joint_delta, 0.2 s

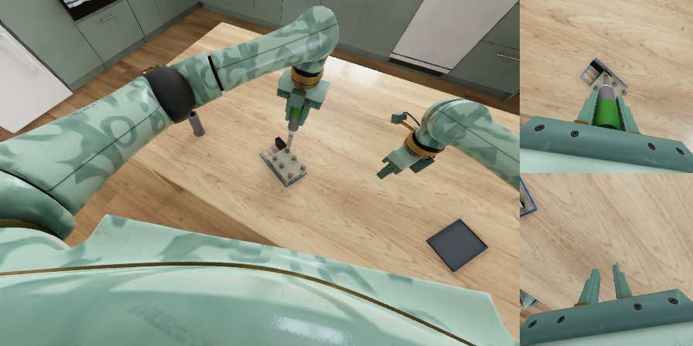R joints 56 56 -62 106 102 -109 39, 441 -300 122, 0 0 -100, 66 -75 0, 23. L joints 78 2 -70 69 109 -125 90, 518 -15 202, 0 1 -100, -27 -96 -1, 32. Torso joints 345. Base. Camera 126 12 601, 45 9 -89, 19 -98 0

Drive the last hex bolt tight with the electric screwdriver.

R500500500499500500499500 L497498501493495504493469 B500500500
